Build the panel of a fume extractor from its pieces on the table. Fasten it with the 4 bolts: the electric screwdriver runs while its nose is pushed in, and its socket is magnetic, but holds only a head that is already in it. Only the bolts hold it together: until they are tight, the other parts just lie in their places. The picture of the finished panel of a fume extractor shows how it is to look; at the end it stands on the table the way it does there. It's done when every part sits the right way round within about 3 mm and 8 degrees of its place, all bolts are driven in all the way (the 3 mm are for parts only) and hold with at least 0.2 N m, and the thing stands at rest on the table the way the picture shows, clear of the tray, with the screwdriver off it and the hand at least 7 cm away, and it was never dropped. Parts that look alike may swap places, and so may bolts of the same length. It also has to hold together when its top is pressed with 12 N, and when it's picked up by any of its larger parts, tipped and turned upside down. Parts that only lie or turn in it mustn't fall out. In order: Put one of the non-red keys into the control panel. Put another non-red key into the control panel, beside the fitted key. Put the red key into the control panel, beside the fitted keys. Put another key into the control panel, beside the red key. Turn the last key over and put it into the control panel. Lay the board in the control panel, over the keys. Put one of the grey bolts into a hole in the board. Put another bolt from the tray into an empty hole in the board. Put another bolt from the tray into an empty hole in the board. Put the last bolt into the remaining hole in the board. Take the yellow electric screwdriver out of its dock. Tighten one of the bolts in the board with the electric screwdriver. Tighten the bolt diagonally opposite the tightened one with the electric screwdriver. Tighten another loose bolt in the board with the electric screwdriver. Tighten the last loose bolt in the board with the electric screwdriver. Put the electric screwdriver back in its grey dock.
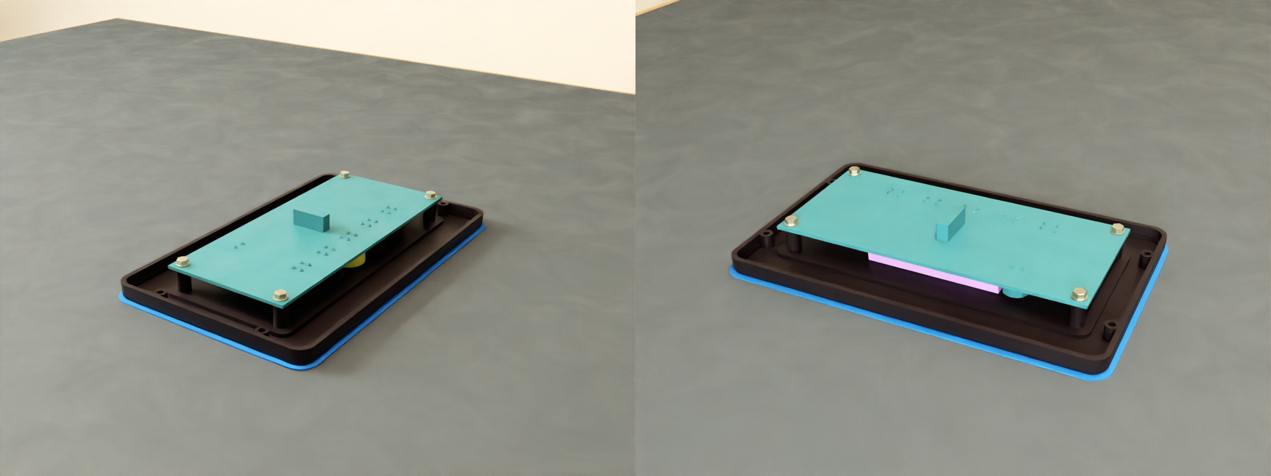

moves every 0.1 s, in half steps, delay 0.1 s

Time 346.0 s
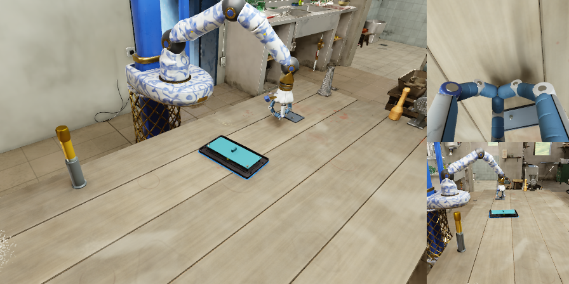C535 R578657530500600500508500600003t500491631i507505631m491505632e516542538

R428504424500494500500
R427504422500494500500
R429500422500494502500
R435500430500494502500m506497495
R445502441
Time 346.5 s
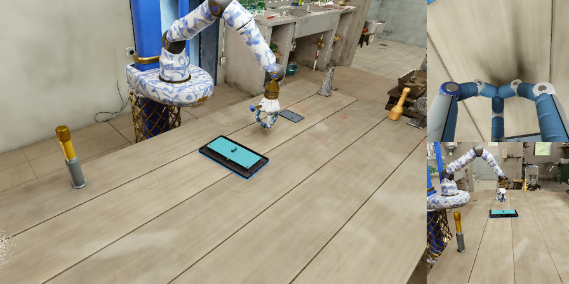C535 R558658510500600500502500600003t500491631i507505631m491505632e504538526

R462506462500496500500
R482512483
R492524492
R493538494
R493540494
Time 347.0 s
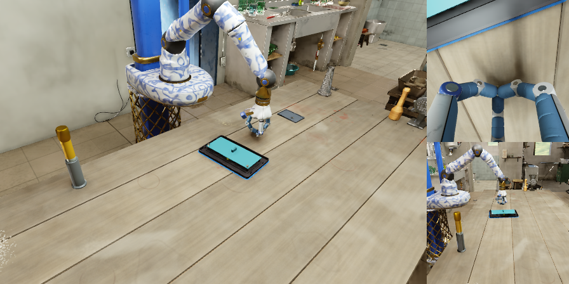C535 R550661501500600500499500600003t500491631i507505631m491505632e498538521

R495530497
R494520499
R496512499
hold
hold
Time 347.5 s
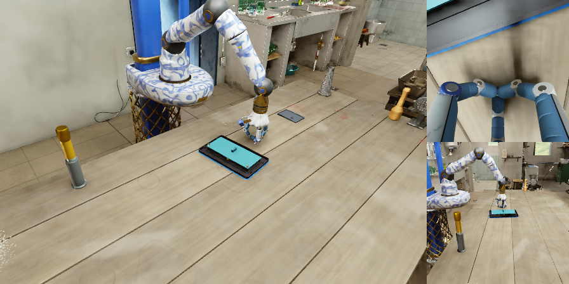C535 R548668500500600500499500600003t500491631i507505631m491505632e500543519

Rt500501500i498499499m503498498
R500500500t500499500i500500501m500500501
Ri501500500m499501500
Rt500498500i502501500m498501500
Rt500498499i502502499m498501499
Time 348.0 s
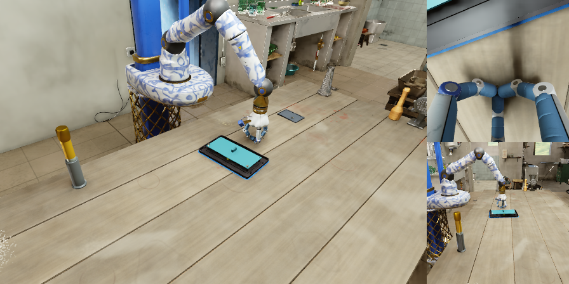C535 R548669500500600500499500600005t500489632i508505632m491506632e500543519

Rt500497500i503502500m497501500
Ri503502500m498501500
Rt500498501i503501501
R500496500m499501500
R500492500t500499501i502501501
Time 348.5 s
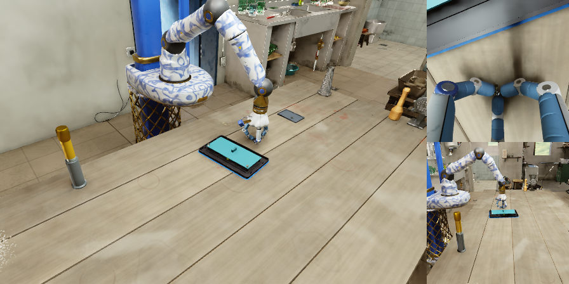C535 R548669500500600500499500600012t500486632i511507631m488507632e500543519

R502484500499510504500m499501501
R504478499496524507500
R511476499491542510500t500499500
R515476500486560515500
R518476501482568516500
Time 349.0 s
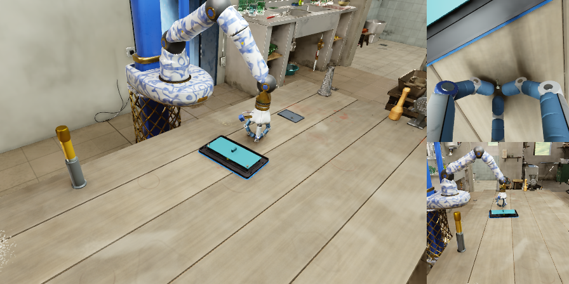C535 R549665500496600499512502599014t500485633i513508632m487508633e503541523

R520476501477572517500
R518476501474572514500
R516478500472568512500
R515482500475556508500
R510488501482540506500
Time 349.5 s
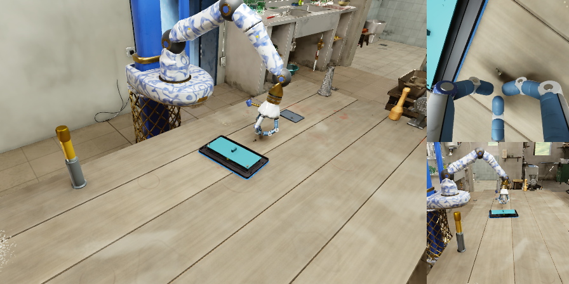C535 R553659499478597488567524570015t500484633i513508632m487508633e516542537

R504494499490522506500
R502498500495508503500
R500500500
hold
hold
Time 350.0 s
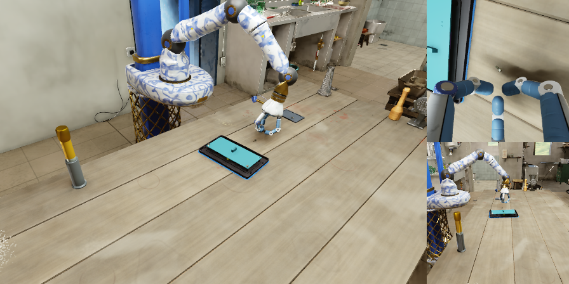C535 R554656499470594483581534548015t500484633i513508632m487508633e519544541

hold
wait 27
R496504501
R490510499
R484518500
R481524503
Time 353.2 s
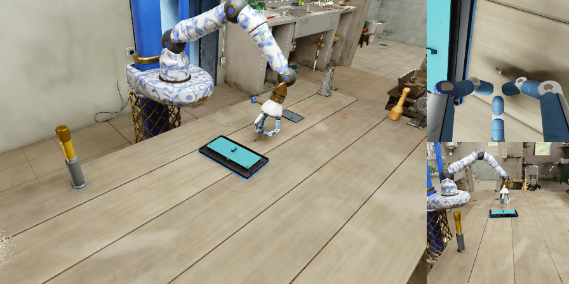C535 R553657499470594483581534548015t500484633i513508632m487508633e519545541

R481530503
R481532501
R487528501
R494520500
R496514499
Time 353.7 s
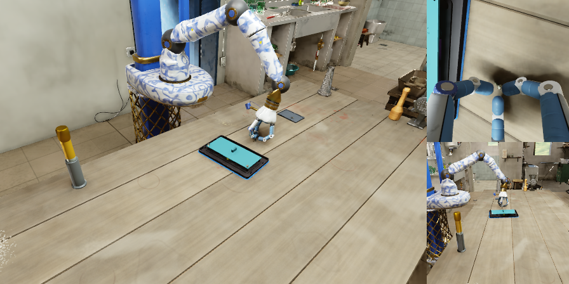C535 R549666500470594483581534548015t500484633i513508632m487508633e520547540

R498508500
hold
R500500500
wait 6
R500500500
hold
R500502500
R500504500
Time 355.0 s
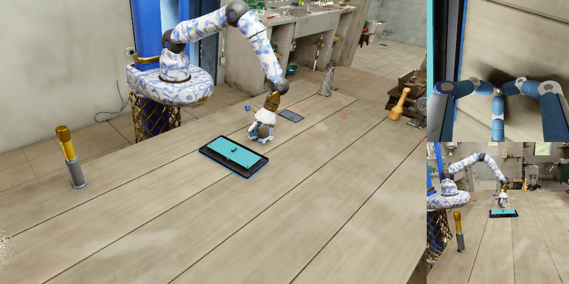C535 R548667499470594483581534548015t500484633i513508632m487508633e521548540

R500504500
R500504500
R500506500
R500500500
hold
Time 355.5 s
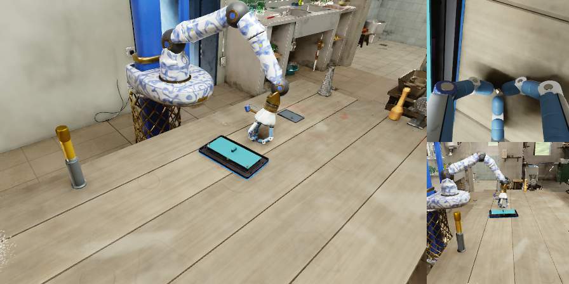C535 R549668499470594483581534548015t500484633i513508632m487507632e521549539

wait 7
Rt500501500
hold
R498500500t500502499i498498499m503499499
Rt500502499
Ri498498499m503498499
Ri498499499
Rt500501499
Rt500501500
Rt500501500m501500500
Ri499500500
Rt500501500
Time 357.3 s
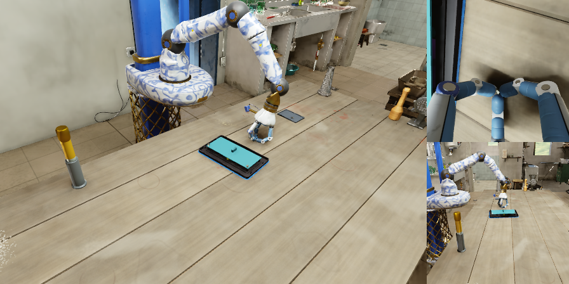C535 R548668499470594483581534548007t500488631i510506631m491506631e521548539

Ri499499500m501499500
Rt500501500
Ri499499500
Rt500501500
Rm501500500
R500500500t500500501i501501501m499501501
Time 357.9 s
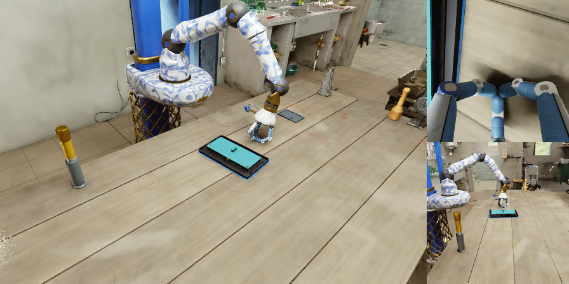C535 R548668499470594483581534548005t500489631i509505631m491505631e521548539

Ri501501501
R500502500t500499501i501501501
Ri501500501
R500500502m499500501
Ri500500501
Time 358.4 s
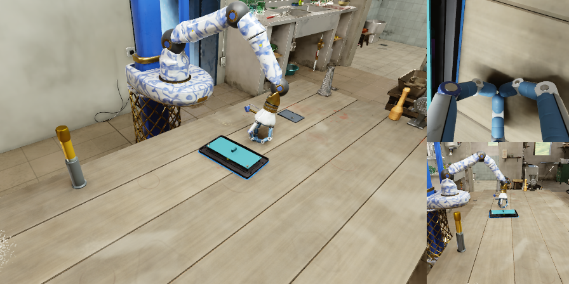C535 R548668499470594483581534548006t500489632i510506632m491506632e521549539

hold
Rm499501501
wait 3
Ri501501500
hold
Rt500504500i496498500m504499500
Rt500505500m504498500
Rt500499500m502499500
Rt500500499i498499498m502499498
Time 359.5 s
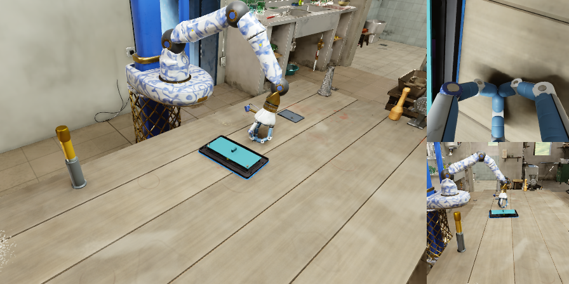C535 R548668500470594483581534548003t500491633i508505633m492505633e521548539

Rt500503497i496498496m504497496
Rm504498497
hold
Rm504497497
Ri495497496m505496496
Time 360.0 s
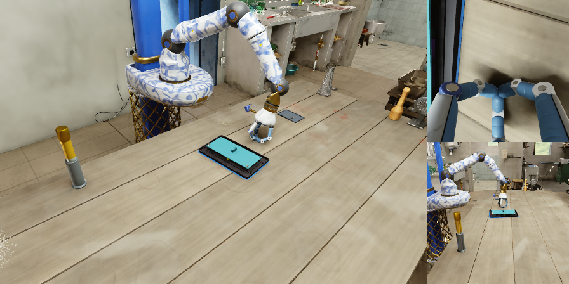C535 R548668500470594483581534548002t500491631i508504632m492505632e521548539

Rt500503499i494497496m506496495
R500500500t500504499i494496495
R500496500m507495495
R500492498
R500490498
R500490500
R498492501t500504497m506497495
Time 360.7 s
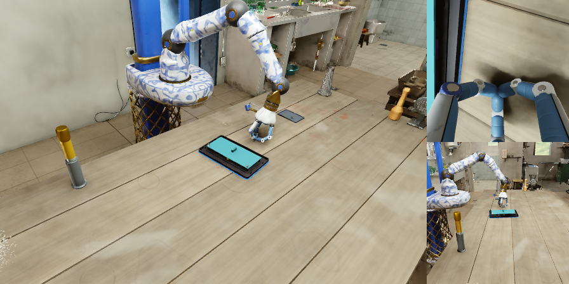C535 R549666499470594483581534548002t500490633i508504632m493504632e521548540

R498494500502500499500t500505496
R500496500503500495500
R500496500504502491500
R500494500508500484500
R498494500514500477500
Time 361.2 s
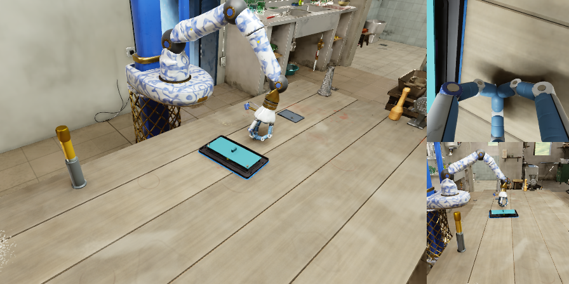C535 R549665500475596486583529548001t500491633i508504632m493504631e519545538

R496496499519500472500
R496496499521500466500
R496496499524500463500
R496498499523500465500
R497500497521500466500
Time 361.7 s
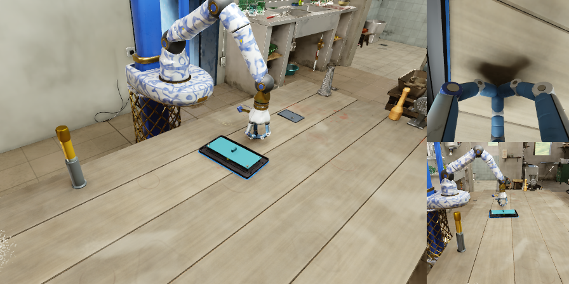C535 R549664500503600503586496551001t500491633i508504631m493504631e504539526

R497502497518500469500
R497502497514500477500
R499502498510500484500
R500504500506500491500
hold
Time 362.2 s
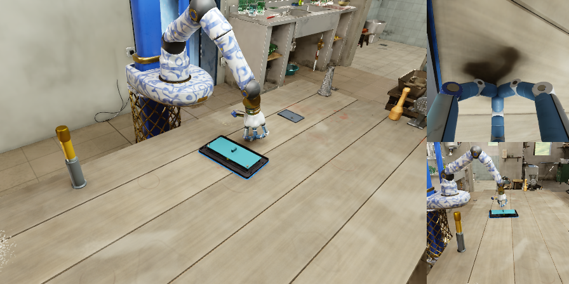C535 R549665500523596515583473549001t500491632i508504631m493504631e488541512

R500500500500500498500
R500500500
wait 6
Rt500504497
R500502500
R500504500
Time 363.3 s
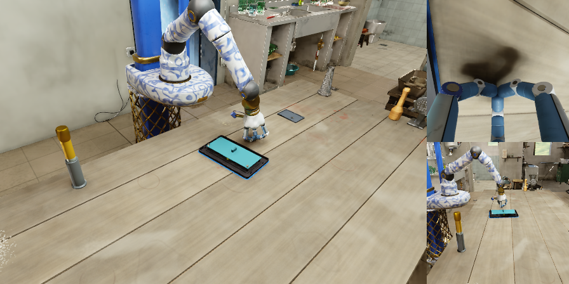C535 R549665500525596516582471548001t500491632i508504631m493504631e487541511

R500504500
R500504500
R500504500
Rm505497496
R500500500
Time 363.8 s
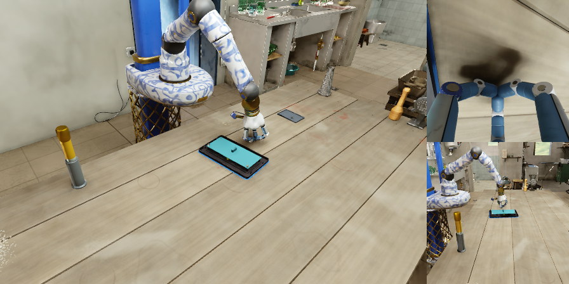C535 R549666500525596516582471548001t500491632i507504631m493504631e487542511

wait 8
Ri494498496
Rt500503498i496498497m503498497
Rt500502498m502498498
Rt500501499i497499498
Ri498499499m501499499
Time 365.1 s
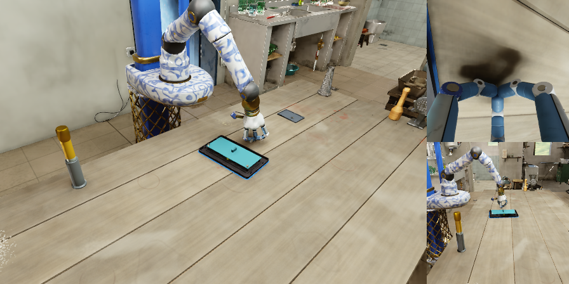C535 R549666500525596516582471548001t500491632i507504631m493504631e487542511

Rt500501500i499500500m501500500
Rt500499500i501500500m500501500
Ri501501500m499501500
Rt500498500i502501500m498501500
Rt500497500i502502500m497501500
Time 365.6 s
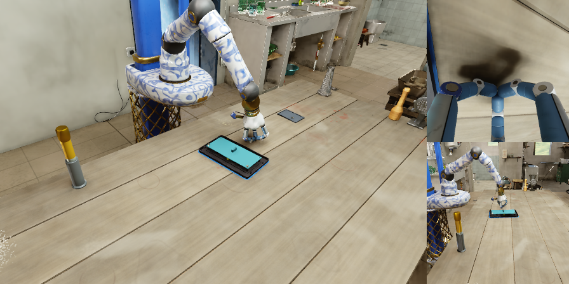C535 R549666500525596516582471548003t500490632i508504631m492504631e487542511

Rt500498500i502502501m497502501
Ri502501501
Ri502501501
hold
Rt500498500i502501500m498501500
R500500502498500501500i502501500
R500502502496500507500
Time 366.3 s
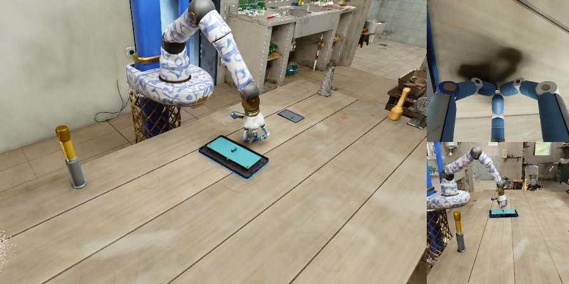C535 R549666500525596516582471548010t500487632i511506632m489506632e487542511

R500502502493500513500
R500502500489500518500
R500502500486500521500
R500502500486500523500
R502500500486500521500
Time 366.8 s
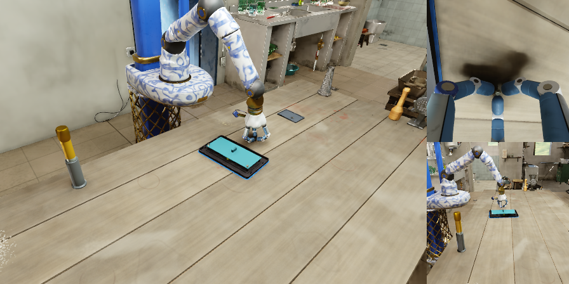C535 R549667500513599509585484550013t500485632i513507632m487507632e497540518

R502500500487500519500
hold
hold
hold
R500498500
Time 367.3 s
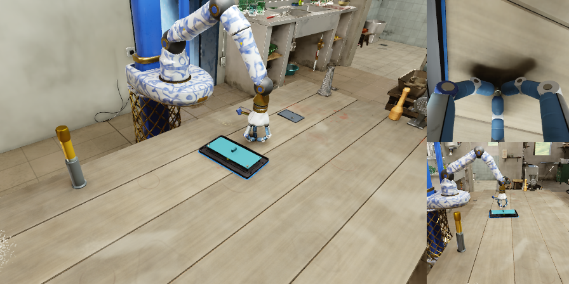C535 R548667500500600501586499551013t500485632i513507632m487507632e505540526

Rt500505500i496498500m504498500
hold
Rt500505500i496498500
Rt500505500i496498500m504498500
Rt500501499i499499499m501499499
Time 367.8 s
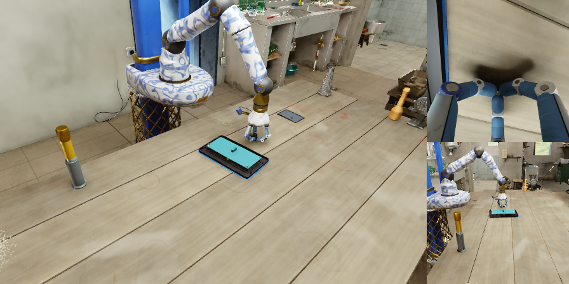C535 R548667500500600500586500551006t500490633i510506633m490506632e505540526

Ri498499498m502499498
hold
hold
Rm501500500
hold
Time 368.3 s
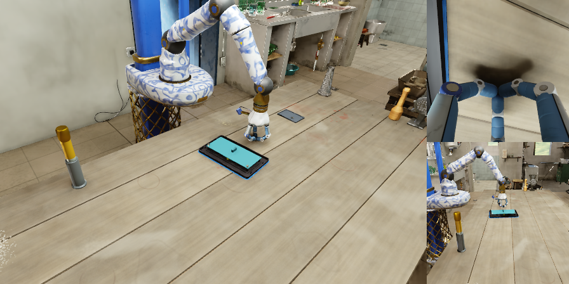C535 R548667500500600500586500551003t500491632i508505632m491505631e505540526

Rt500501500
Rm501499500
hold
hold
hold
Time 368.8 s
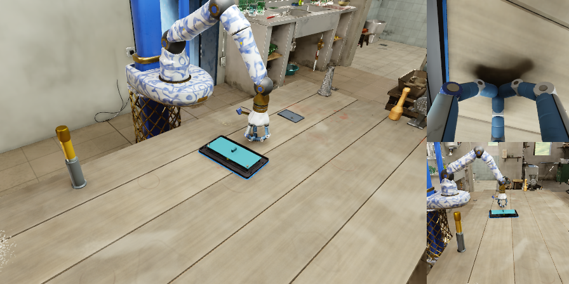C535 R548667500500600500586500551003t500491632i508505631m492505632e505540526

hold
Ri500499500m501499499
hold
hold
hold
hold
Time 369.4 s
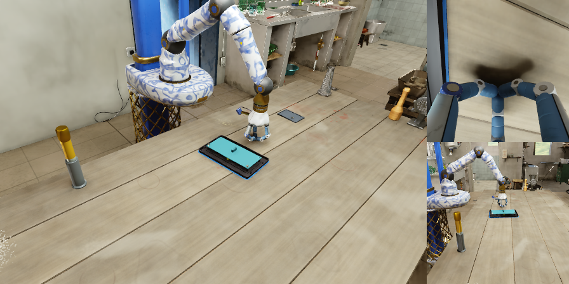C535 R548667500500600500586500551002t500491632i508505631m492504631e505540526

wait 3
R500496500
R500490500
R500482500
R498474500500500502500i499499500
R492468498497500503500
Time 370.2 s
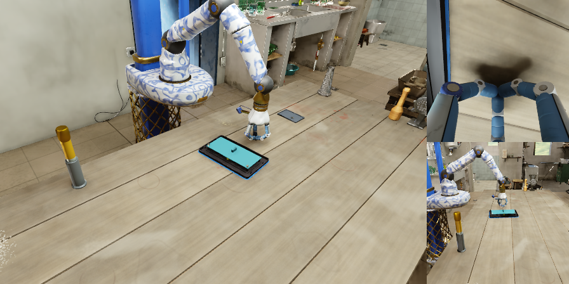C535 R548665500500600500586500551002t500491632i508504632m493504631e505539526

R480464497496500509500m501500499
R464466495492500515500
R447474491488500522500
R430480491482500529500
R418482490481500534500m501499499
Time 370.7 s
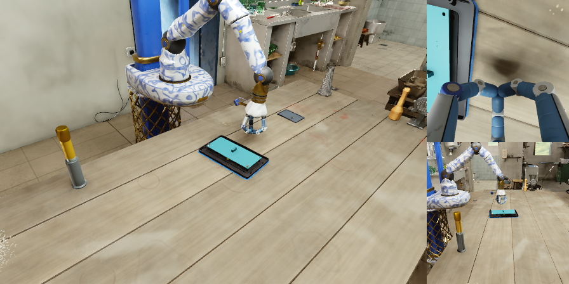C535 R542657499493600496586509551002t500491632i508504632m493504631e504532532

R419486492481500534500
R428488492482500531500
R444490494486500523500
R462494497490500516500
R476496498493500511500
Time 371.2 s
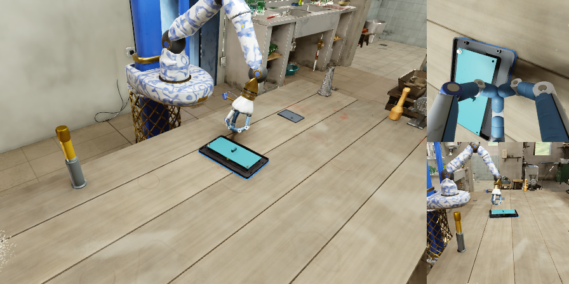C535 R521653496465592480579540547002t500491632i508504632m493504631e508530542

hold
hold
Rt500501499
hold
hold
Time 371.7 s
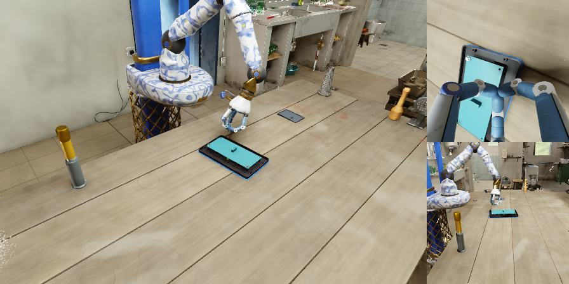C535 R518652495461589477577545545002t500491632i508504632m493504631e509530543

Rt500501500
hold
hold
Rm502499499
hold
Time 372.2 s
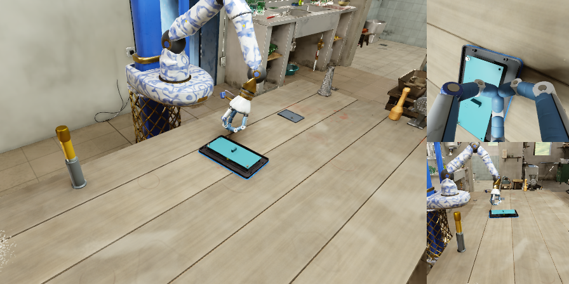C535 R518652495461589477577545545002t500491632i508504632m492504631e509530543

hold
hold
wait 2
Ri499500500
hold
hold
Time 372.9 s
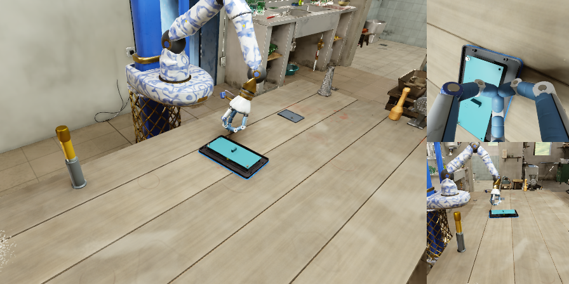C535 R518652495461589477577545545002t500491632i508504632m493504631e509530543

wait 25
R496504501
R492508500
R485516500
R475526500
R473528499
